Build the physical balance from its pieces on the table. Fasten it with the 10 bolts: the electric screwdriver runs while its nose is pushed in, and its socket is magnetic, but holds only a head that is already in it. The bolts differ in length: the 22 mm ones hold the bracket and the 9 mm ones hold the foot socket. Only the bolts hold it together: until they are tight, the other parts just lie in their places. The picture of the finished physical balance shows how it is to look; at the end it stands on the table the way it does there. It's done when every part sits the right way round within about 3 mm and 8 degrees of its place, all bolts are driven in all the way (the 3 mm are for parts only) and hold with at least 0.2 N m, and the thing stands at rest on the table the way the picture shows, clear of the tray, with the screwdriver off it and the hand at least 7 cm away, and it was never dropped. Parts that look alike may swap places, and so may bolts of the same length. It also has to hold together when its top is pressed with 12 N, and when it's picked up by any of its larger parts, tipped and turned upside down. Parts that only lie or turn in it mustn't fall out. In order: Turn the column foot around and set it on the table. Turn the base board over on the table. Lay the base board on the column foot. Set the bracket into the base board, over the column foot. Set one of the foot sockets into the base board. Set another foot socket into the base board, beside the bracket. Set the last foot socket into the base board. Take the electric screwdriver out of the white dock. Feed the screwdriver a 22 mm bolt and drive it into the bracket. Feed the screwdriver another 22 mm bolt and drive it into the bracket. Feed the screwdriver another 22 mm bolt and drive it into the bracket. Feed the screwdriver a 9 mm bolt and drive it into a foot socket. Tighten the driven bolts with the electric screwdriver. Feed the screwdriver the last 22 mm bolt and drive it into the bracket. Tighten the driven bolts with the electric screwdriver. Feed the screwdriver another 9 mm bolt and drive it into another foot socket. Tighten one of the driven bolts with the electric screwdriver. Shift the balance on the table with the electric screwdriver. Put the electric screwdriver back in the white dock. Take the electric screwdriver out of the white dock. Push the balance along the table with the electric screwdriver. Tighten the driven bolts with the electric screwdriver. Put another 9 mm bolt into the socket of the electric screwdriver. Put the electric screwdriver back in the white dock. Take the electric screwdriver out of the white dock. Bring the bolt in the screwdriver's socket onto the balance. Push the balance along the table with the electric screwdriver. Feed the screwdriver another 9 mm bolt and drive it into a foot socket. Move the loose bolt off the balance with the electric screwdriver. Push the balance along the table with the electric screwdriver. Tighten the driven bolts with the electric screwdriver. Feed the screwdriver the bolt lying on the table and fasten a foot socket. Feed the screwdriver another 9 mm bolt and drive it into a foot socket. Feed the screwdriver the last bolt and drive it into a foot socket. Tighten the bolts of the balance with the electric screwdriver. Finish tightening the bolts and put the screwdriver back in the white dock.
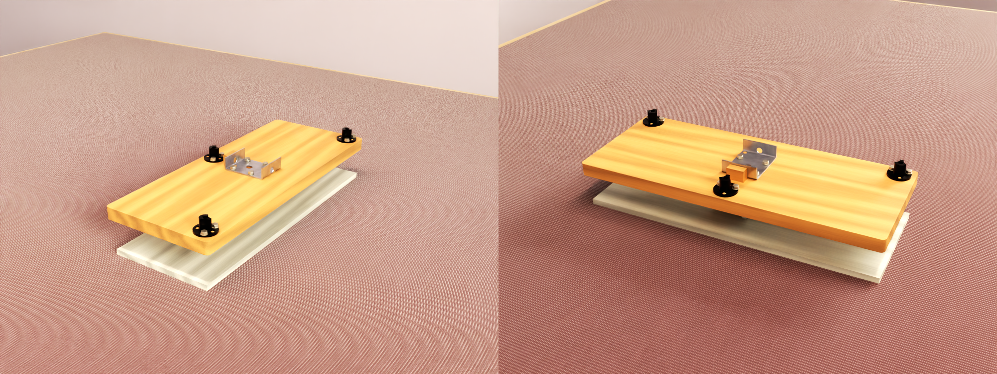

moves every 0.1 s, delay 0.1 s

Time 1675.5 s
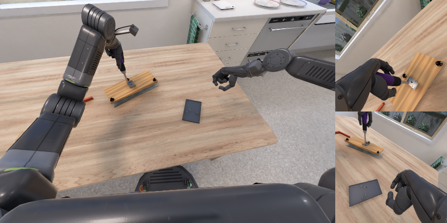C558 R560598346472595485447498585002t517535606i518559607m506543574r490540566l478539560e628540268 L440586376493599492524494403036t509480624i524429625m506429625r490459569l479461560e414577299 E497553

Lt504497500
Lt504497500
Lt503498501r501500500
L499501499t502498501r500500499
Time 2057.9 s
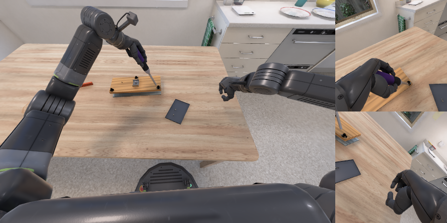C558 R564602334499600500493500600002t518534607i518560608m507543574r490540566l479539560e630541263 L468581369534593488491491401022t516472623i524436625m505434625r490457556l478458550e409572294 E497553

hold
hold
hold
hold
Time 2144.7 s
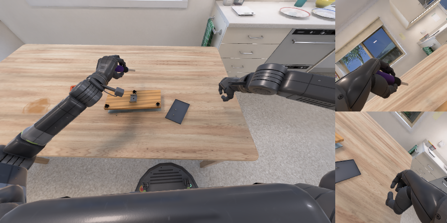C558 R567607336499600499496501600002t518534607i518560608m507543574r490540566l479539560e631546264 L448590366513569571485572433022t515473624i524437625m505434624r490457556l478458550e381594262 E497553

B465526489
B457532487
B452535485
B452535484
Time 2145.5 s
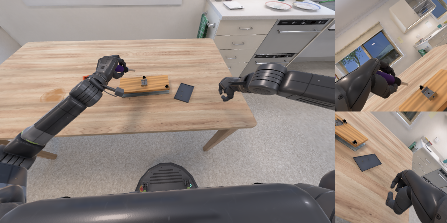C557 R568608338499600500495500600002t518534607i518560608m507543574r490540566l479539560e634549269 L449591367513569572485573433022t515473624i524437625m505434624r490457556l478458550e385596265 E497553

hold
hold
hold
hold
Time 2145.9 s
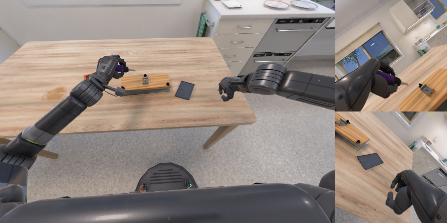C557 R566603339499600499494501600002t518534607i518560608m507543574r490540566l479539560e631542267 L447585367512569571486572433022t515473624i524437625m505434624r490457556l478458550e382590262 E497553

hold
hold
L499498498
hold
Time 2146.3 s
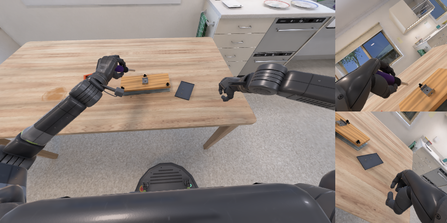C557 R566602337499600500494500600002t518534607i518560608m507543574r490540566l479539560e631542267 L446585365512569572486573433022t515473624i524437625m505434624r490457556l478458550e381589261 E497553

hold
hold
hold
hold
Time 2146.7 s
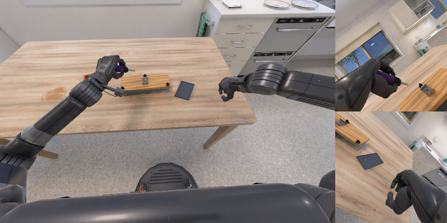C557 R565603337499600500494500600002t518534607i518560608m507543574r490540566l479539560e631542266 L446585365512569572486573433022t515473624i524437625m505434624r490457556l478458550e381589261 E497553

hold
L501499498
L503499496501499500500
L507501492502498500500
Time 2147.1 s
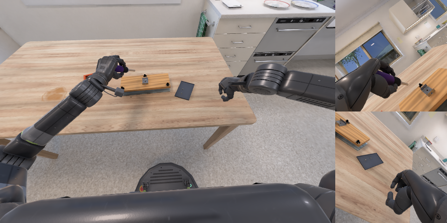C557 R565603337499600500494500600002t518534607i518560608m507543574r490540566l479539560e631542266 L446585365512569572486573433022t515473624i524437625m505434624r490457556l478458550e381590261 E497553

L511503487503496500500
L515507481504494500500
L519508476505493500500
L522510472506492500500
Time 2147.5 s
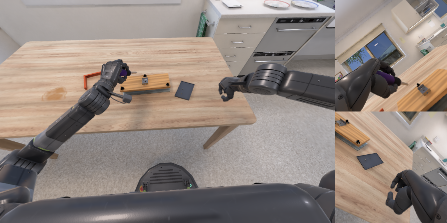C557 R566603337499600500494500600002t518534607i518560608m507543574r490540566l479539560e631542266 L451588360508565575490576435022t515473624i524437625m505434624r490457556l478458550e385596259 E497553

L524511471507491500500
L525512471507490499500e534535485
L525512471507490499500
L525513473506491500500
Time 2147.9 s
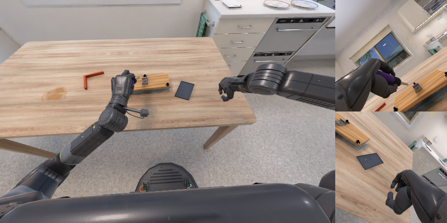C557 R566602337499600500494500600002t518534607i518560608m507543574r490540566l479539560e631542267 L461593347497557582500582443022t515473624i524437625m505434624r490457556l478458550e400613252 E497553

L524513476506492500500
L520513481505493500500
L515513486504495500500
L509513492503497500500
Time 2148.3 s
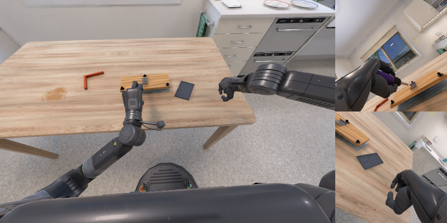C557 R565603337499600500494500600002t518534607i518560608m507543574r490540566l479539560e630542267 L469598340489552585505585448022t515473624i524437625m505434624r490457556l478458550e410621246 E497553

L504512498
L501511501500499500500
L499508502
L499506501
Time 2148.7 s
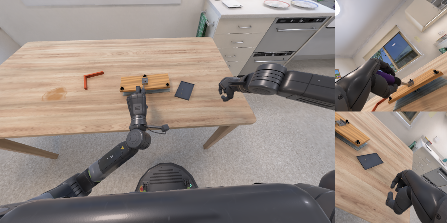C557 R565603337499600500494500600002t518534607i518560608m507543574r490540566l479539560e630542267 L470603339487550585506586450022t515473624i524437625m505434624r490457556l478458550e414623243 E497553

L498503501
L498502500e496498502
hold
hold
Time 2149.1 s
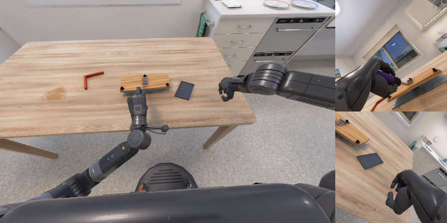C557 R565603337499600500494500600002t518534607i518560608m507543574r490540566l479539560e630542267 L470605339487551585506586450022t515473624i524437625m505434624r490457556l478458550e414623243 E497553

Lm501510496
hold
Lm500510496
hold
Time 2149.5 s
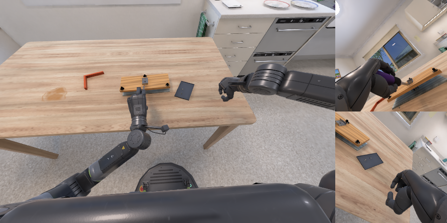C557 R565603337499600500494500600002t518534607i518560608m507543574r490540566l479539560e630542267 L470605339487551585506586450022t515473624i524437625m506434624r490457556l478458550e413623243 E497553

hold
hold
Li498508497
hold
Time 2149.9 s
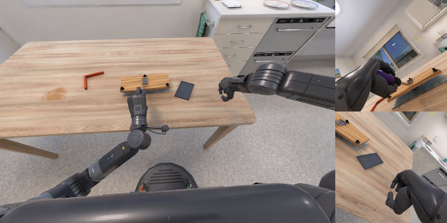C557 R565603337499600500494500600002t518534607i518560608m507543574r490540566l479539560e630542267 L470605339487551585506586450022t515473624i524437625m506434624r490457556l478458550e413623243 E497553

hold
hold
hold
hold
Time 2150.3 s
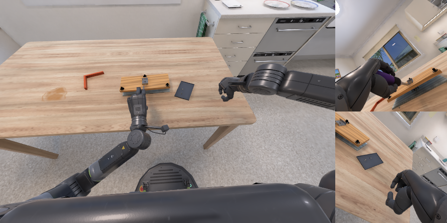C557 R565603337499600500494500600002t518534607i518560608m507543574r490540566l479539560e630542267 L470605339487551585506586450022t515473624i523437625m506434624r490457556l478458550e413623243 E497553

hold
hold
hold
hold
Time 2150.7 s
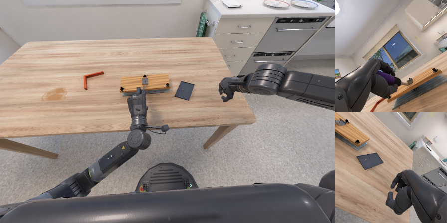C557 R565603337499600500494500600002t518534607i518560608m507543574r490540566l479539560e630542267 L470605339487551585506586450022t515473624i523437625m506434624r490457556l478458550e413623243 E497553

hold
hold
hold
hold
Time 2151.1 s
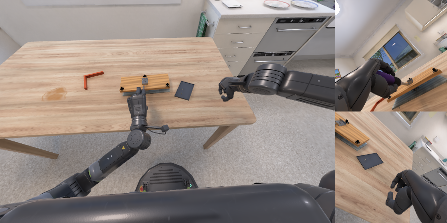C557 R565603337499600500494500600002t518534607i518560608m507543574r490540566l479539560e630542267 L470605339487551585506586450022t515473624i523437625m506434624r490457556l478458550e413623243 E497553

hold
hold
hold
hold
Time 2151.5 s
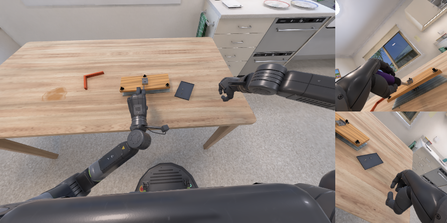C557 R565603337499600500494500600002t518534607i518560608m507543574r490540566l479539560e630542267 L470605339487551585506586450022t515473624i523437625m506434624r490457556l478458550e413623243 E497553

hold
Li499508498
hold
hold
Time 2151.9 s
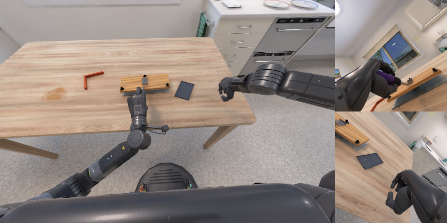C557 R565603337499600500494500600002t518534607i518560608m507543574r490540566l479539560e630542267 L470605339487551585506586450022t515473624i524437625m506434624r490457556l478458550e413623243 E497553

hold
hold
hold
hold
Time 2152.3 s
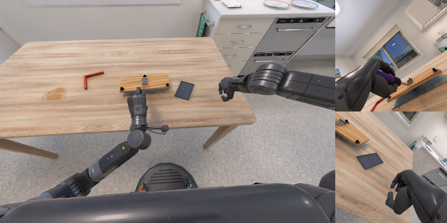C557 R565603337499600500494500600002t518534607i518560608m507543574r490540566l479539560e630542267 L470605339487551585506586450022t515473624i524437625m506434624r490457556l478458550e413623243 E497553

hold
hold
hold
hold
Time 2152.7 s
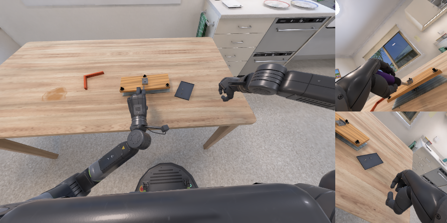C557 R565603337499600500494500600002t518534607i518560608m507543574r490540566l479539560e630542267 L470605339487551585506586450022t515473624i524437625m506434624r490457556l478458550e413623243 E497553

hold
L499499500
L499499501
L499499503
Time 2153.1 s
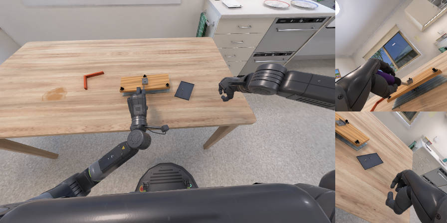C557 R565603337499600500494500600002t518534607i518560608m507543574r490540566l479539560e630542267 L470605340487551585506586450022t515473624i524437625m506434624r490457556l478458550e413623244 E497553

L498500505
L498500505
L498500505
L498500505
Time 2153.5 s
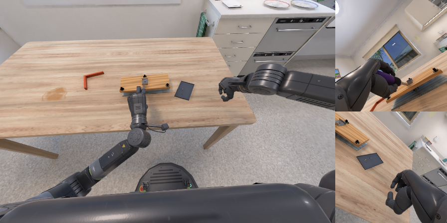C557 R565603337499600500494500600002t518534607i518560608m507543574r490540566l479539560e630542267 L470605342487551585506586450022t515473624i524437625m506434624r490457556l478458550e414622245 E497553

L498501506
L499501506
L499500506
L498499505
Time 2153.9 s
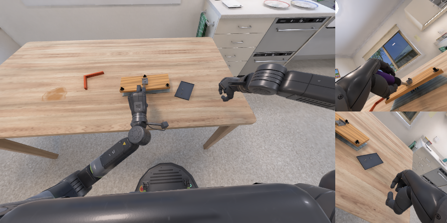C557 R565603337499600500494500600002t518534607i518560608m507543574r490540566l479539560e631542267 L470606344487551585506586450022t515473624i524437625m506434624r490457556l478458550e414622246 E497553

L498499505
L498499505
L498499506
L498499506t501477492
